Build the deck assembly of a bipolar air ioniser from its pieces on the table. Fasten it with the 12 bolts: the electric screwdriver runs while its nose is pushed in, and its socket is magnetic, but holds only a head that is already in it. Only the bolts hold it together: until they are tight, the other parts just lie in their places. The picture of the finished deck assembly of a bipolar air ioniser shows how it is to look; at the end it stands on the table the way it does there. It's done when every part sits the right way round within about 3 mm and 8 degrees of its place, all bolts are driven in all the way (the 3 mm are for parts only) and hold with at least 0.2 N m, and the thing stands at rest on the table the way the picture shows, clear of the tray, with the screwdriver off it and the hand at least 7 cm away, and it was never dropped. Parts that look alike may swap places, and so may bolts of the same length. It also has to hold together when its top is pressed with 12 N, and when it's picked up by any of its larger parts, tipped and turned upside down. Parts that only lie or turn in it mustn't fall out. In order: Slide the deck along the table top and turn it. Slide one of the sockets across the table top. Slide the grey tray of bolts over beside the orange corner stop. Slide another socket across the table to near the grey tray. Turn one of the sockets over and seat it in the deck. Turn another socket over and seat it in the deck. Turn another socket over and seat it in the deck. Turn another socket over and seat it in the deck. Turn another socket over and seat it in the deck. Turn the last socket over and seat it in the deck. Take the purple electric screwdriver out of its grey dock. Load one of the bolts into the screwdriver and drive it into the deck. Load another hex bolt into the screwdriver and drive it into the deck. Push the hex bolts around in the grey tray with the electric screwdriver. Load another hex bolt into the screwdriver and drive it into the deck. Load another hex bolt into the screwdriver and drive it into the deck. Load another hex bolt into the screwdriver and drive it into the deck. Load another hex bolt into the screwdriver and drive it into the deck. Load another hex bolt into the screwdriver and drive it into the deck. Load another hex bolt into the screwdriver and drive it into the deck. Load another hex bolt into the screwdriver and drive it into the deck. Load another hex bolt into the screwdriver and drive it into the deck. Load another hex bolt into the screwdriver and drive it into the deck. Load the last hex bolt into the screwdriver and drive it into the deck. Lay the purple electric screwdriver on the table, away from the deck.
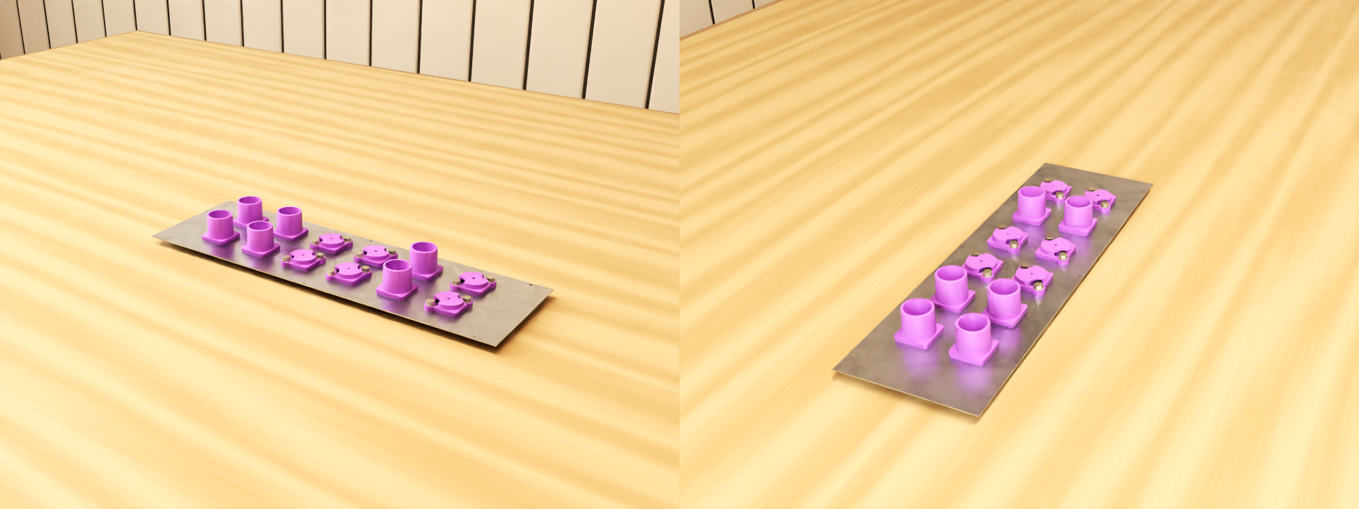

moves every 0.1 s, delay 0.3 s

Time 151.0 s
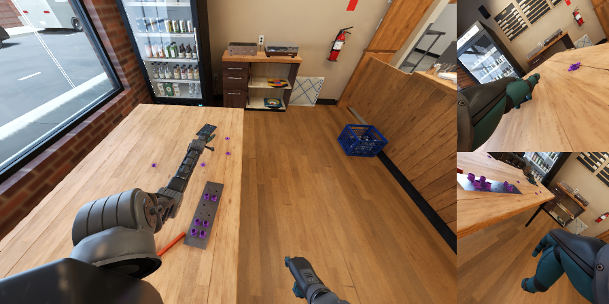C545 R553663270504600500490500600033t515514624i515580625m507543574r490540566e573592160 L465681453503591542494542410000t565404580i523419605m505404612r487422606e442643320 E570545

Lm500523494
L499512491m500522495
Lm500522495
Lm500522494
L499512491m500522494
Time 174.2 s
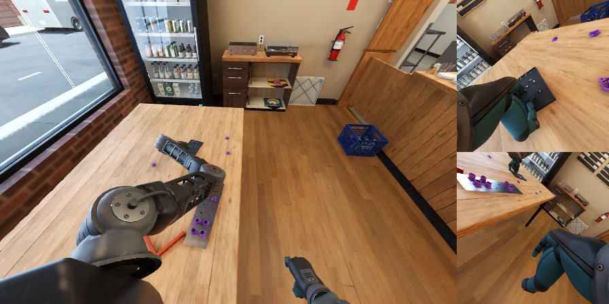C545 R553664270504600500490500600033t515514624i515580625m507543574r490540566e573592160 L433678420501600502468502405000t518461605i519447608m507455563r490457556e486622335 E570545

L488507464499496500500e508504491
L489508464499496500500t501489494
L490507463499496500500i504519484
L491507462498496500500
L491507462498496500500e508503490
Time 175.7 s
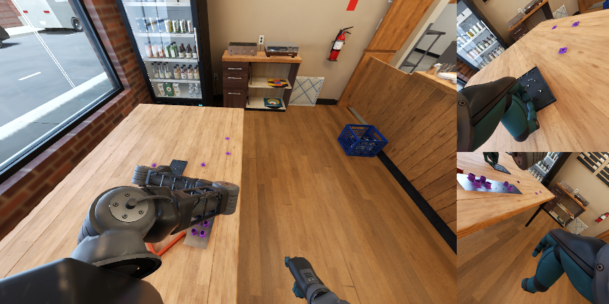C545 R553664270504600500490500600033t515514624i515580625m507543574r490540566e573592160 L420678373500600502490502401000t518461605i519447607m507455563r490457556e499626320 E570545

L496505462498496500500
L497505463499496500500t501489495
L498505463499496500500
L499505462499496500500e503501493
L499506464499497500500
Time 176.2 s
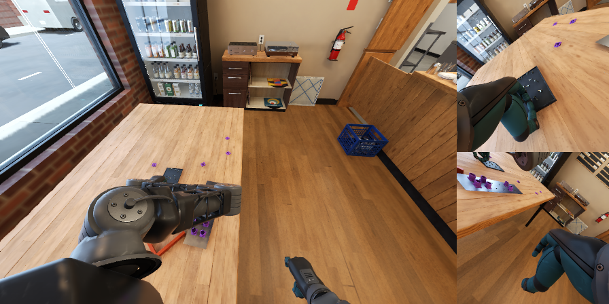C545 R553663270504600500490500600033t515514624i515580625m507543574r490540566e573592160 L418678357500600501497501400000t518461605i519447607m507455563r490457556e501625318 E570545

L499506471499497500500
L499505477498498500500
L500505484
Li505519483
hold
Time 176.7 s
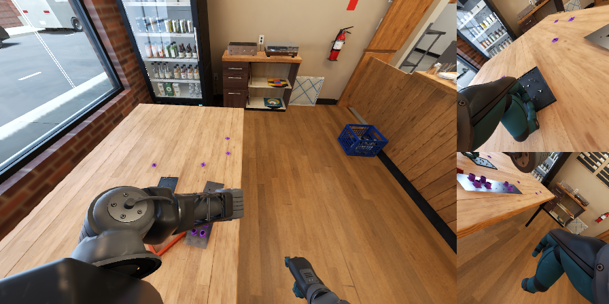C545 R553664270504600500490500600033t515514624i515580625m507543574r490540566e573592160 L417678342500600502504502400000t518461605i519447607m507455563r490457556e503626315 E570545

hold
Li505519483
Lt501489496
hold
L500508493t501491496i504518486
L500508494t500496498i502509494
L500507496t500501500i500499500
L500503497t500503500i500497500e500496506
L500499498t500505501i499495501e500492511
L498488502t500508502i498488501m500501504r500501504e498489518
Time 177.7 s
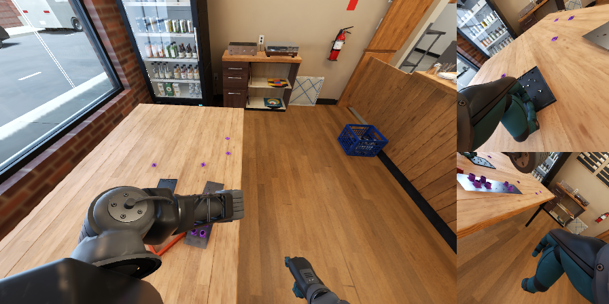C545 R553664270504600500490500600033t515514624i515580625m507543574r490540566e573592160 L417679341500600501504501400000t518462605i519447606m507455563r490457556e503626315 E570545

L495475506t500506502i498489501m500502507r500501505
L494471507t500504501i499494501m500502507r500501505e494496512
L494476505m500500506r500501505e494502504
L497486503i500501500m500499505r500501505
L499494501r500501504
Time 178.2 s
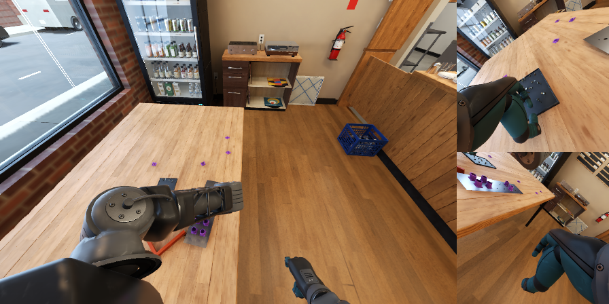C545 R553663270504600500490500600033t515514624i515580625m507543574r490540566e573591160 L416671343500600500504500400009t518470607i518435607m507457568r490458560e501622323 E570545

L500499500
hold
hold
hold
hold
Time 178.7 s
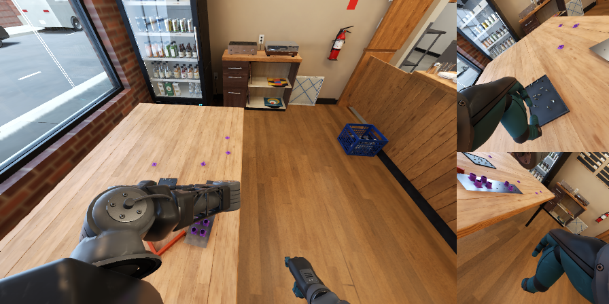C545 R553664270504600500490500600033t515514624i515580625m507543574r490540566e573592160 L415666344500600500504500400010t518471607i518435608m507456574r490460566e500623323 E570545

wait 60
Lt504498501i500495503m499501502
Lt520489504i499478510m499497520r500501509
Lt539473499i505445505m497465549r498491536
Lt544458487i513432487m498412539r493448553
Lt530453476i512449477m500397502r488398520
Lt511467479i511477481m503430477r490410492
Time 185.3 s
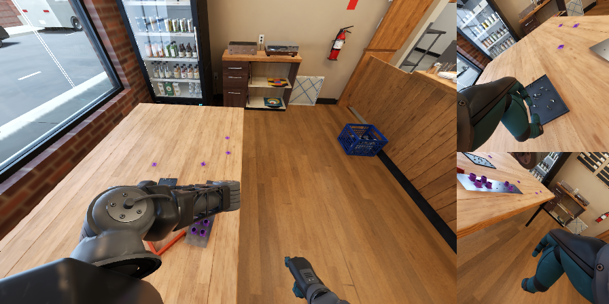C545 R553664270504600500490500600033t515514624i515580625m507543574r490540566e573592160 L415666344500600500504500400016t540460611i517407619m505451602r490461581e500623323 E570545

Lt499484490i507492490m502474480r496451476
Lt497495497m501490489r499484484
hold
Lt499499499i500499499
hold
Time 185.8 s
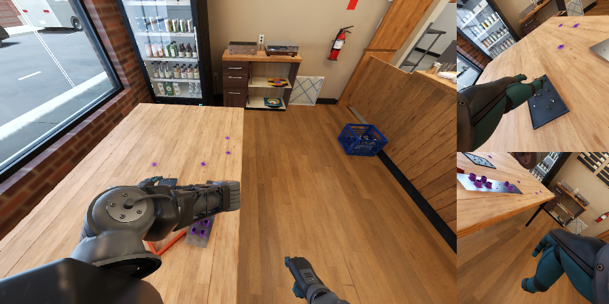C545 R553664270504600500490500600033t515514624i515580625m507543574r490540566e573592160 L415666344500600500504500400048t570414587i534355594m506348603r478356599e500623322 E570545

L502498509501502500500
L507494526503506499500
L512490540504510498500
L513488547505512498500
L514489548505513498500
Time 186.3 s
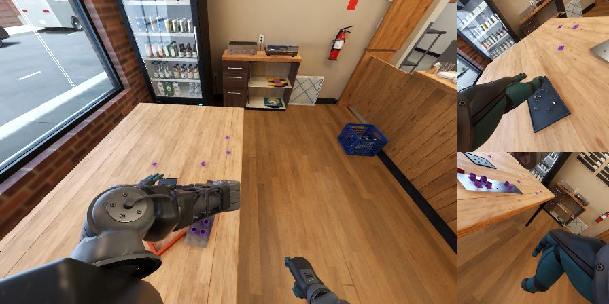C545 R553664270504600500490500600033t515514624i515580625m507543574r490540566e573592160 L416665349501600502500502400049t569413587i534354593m506343598r478354596e500623323 E570545

L517491547505512498500
L520494546505512498500
L523496545505512497500e500494507
L525498544505511497500
L526501543505511498500
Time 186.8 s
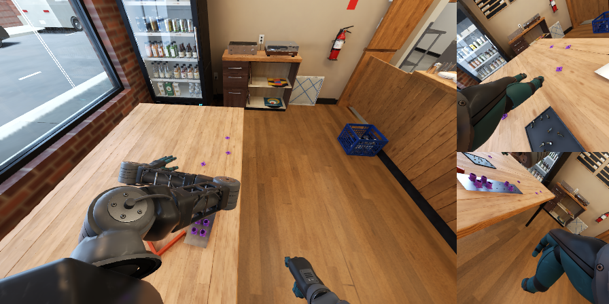C545 R553664270504600500490500600033t515514624i515580625m507543574r490540566e573592160 L425660375506599510477511403049t569413586i534354593m506343598r478354596e498623325 E570545

L527503543505511498500e500495505
L528504542505510498500
L530504542505510498500i500501501m500501501r499499498
L531506541505510498500t499499500i500502502m500502502r500500499e498497506
L532508539504509498500t497497499i500504505m500503504r500501501
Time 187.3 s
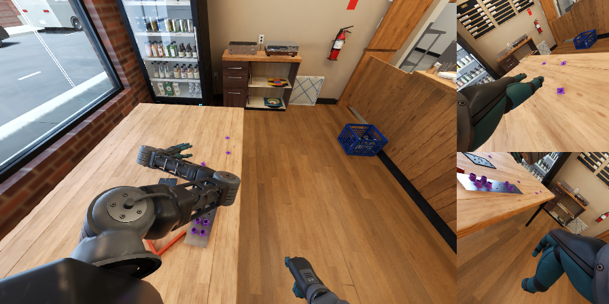C545 R553664270504600500490500600033t515514624i515580625m507543574r490540566e573592160 L440661399513598516458520411049t569413587i534354593m506343598r478354596e498620329 E570545

L533509538504509499500t495496499i499507508m500507508r500502503
L533510536504509499500t496497499i499507508m500507508e495497507
L533511535504509498500t497498499i499509509m500508508r500504504
L533511535504508498500t497498499i499508507m500508507r501504504
L533512534504508498500t497498499i499509507m500510508r501507506e490497510
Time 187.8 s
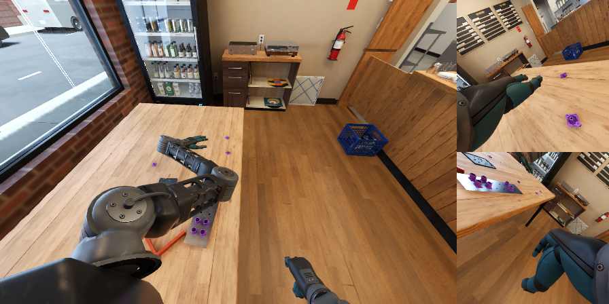C545 R553664270504600500490500600033t515514624i515580625m507543574r490540566e573592160 L458665420519596519444527422038t564409586i533361601m506350606r478358601e495618332 E570545

L533511532504507499500t497498499i499508506m500509507r501506505
L533509530504507499500t498499499i498509506m500511508r501508506
L533510529504507499500i499508505m500510506r501508506
L532511530503506498500i499508504m500509505r501509506e481493516
L530510529503506498500t499500500i499508504m500508504r501509505
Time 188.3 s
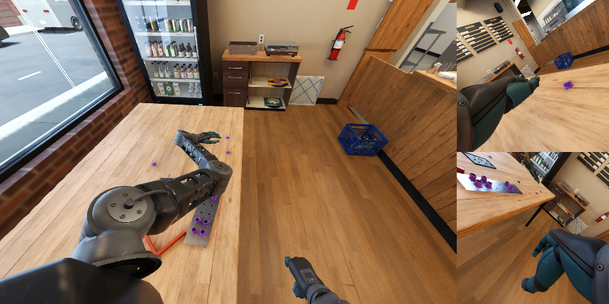C545 R553663270504600500490500600033t515514624i515580625m507543574r490540566e573591160 L477670438525594521433533433021t560406584i531375613m506365618r479367609e489617338 E570545

L527508527503505499500i499508503m500510504r501509505
L519507518502504499500t508505503i500498499m500499499r501505502
L509503508t508505502m500496498r500502501
L501501501501500500500t507505502
hold
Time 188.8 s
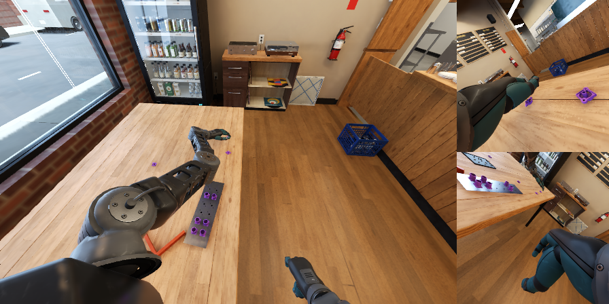C545 R553663270504600500490500600033t515514624i515580625m507543574r490540566e573591160 L492675452529593522427537442010t561407585i530386618m506378625r481381617e477613347 E570545

L500500500
hold
Lt501500500
hold
hold
hold
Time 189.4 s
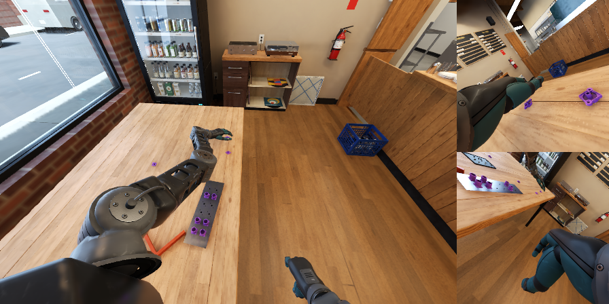C545 R553663270504600500490500600033t515514624i515580625m507543574r490540566e573591160 L493675452529593523427537442020t569412587i530381616m506373623r480381617e476613347 E570545

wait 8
L502505501
L504513502
L504513501
L502507500
hold
hold
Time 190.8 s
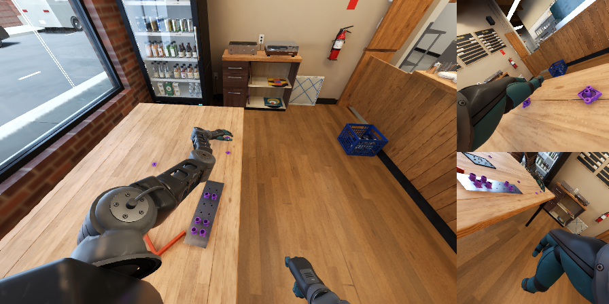C545 R553663270504600500490500600033t515514624i515580625m507543574r490540566e573591160 L494679453529593523427537442020t569412587i530381616m506373623r480381617e473613348 E570545

hold
hold
L500500501
L501502501
L500503501
L500503500
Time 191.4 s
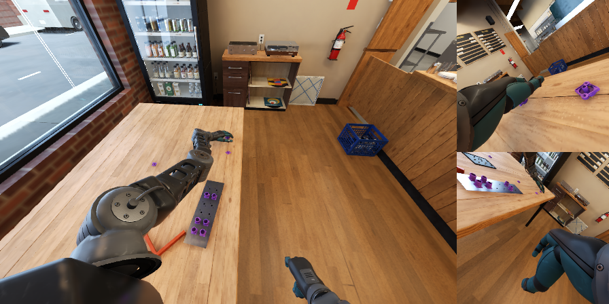C545 R553663270504600500490500600033t515514624i515580625m507543574r490540566e573591160 L494680453529593523427537442020t569412587i530381616m506373623r480381617e473613348 E570545

L500503500
L500503500
L500503500
hold
L501502500
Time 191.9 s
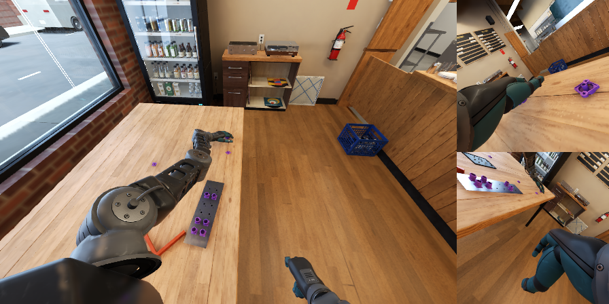C545 R553663270504600500490500600033t515514624i515580625m507543574r490540566e573591160 L494681453529593523427537442020t569412587i530381616m506373623r480381617e471614348 E570545

L501503500
L500503500
L500503500
L500500500
Lm500502501
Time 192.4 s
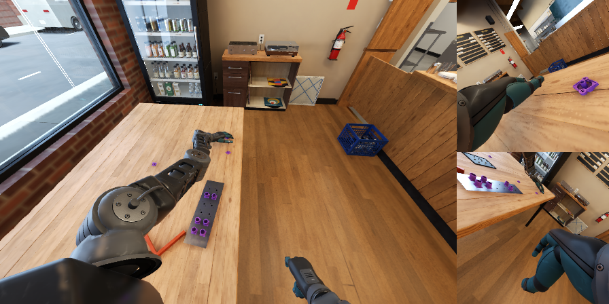C545 R553663270504600500490500600033t515514624i515580625m507543574r490540566e573591160 L495683453530593523427537442020t569412587i530381616m506372622r480381617e469614349 E570545

L501500500
Lm500502501
Lm500502501
hold
hold
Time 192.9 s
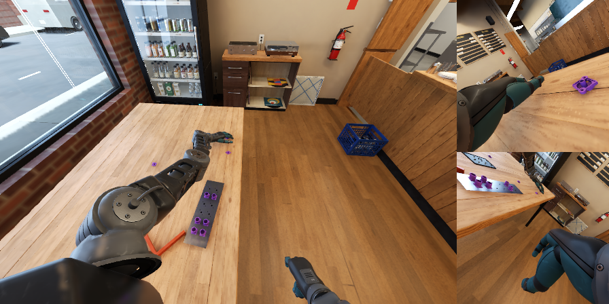C545 R553663270504600500490500600033t515514624i515580625m507543574r490540566e573591160 L495683453530593523427538443020t569412587i530381616m506372622r480381617e469614349 E570545

Lm500503501
L496500497
L491500492
L485501487500501500500m499502502
L480501483
L474501479
L470500477
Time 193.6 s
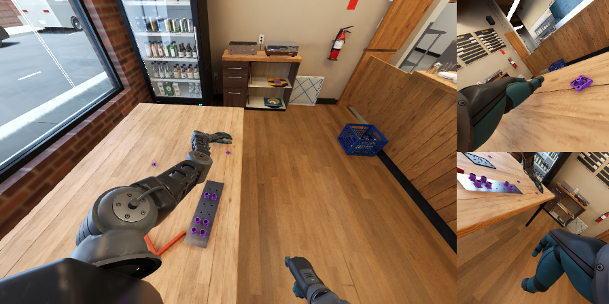C545 R553663270504600500490500600033t515514624i515580625m507543574r490540566e573591160 L491682450530593523427538443020t569412587i530381616m506373623r480381617e473616346 E570545

L469500476499501500500e507508491
L469500476m501502501
L469500477m501502500
L469501476499501501500
L469501476
